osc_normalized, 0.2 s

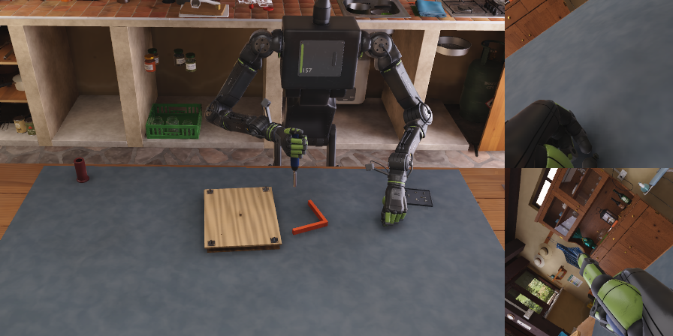R 491 -51 322, 18 98 9, 98 -18 3, 0, tips 65 95 80, 22 46 73, 5 45 74, -12 42 73, -29 45 71. L 521 216 -4, 3 -14 -99, -100 7 -4, 0, tips 17 -36 106, 19 -58 108, 7 -44 74, -10 -41 66, -21 -39 59. Base. Camera 1916 -252 1201, -82 0 -57, -1 100 1

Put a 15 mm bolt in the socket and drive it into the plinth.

[0.000, 0.000, 0.000, 0.000, 0.000, 0.000, 1.00, 0.000, 0.000, 0.000, 0.000, 0.000, 0.000, 0.000, 0.000, 0.000, 0.000, 0.000, 0.000, 0.000, 0.000, 0.000, 0.000, 0.000, 0.000, 0.000, 0.000, 0.000, 1.00, 0.005, -0.032, -0.005, 0.000, 0.032, 0.000, 0.000, 0.000, 0.000, 0.000, 0.000, 0.000, 0.000, 0.000, 0.000, 0.000, 0.000, 0.000]
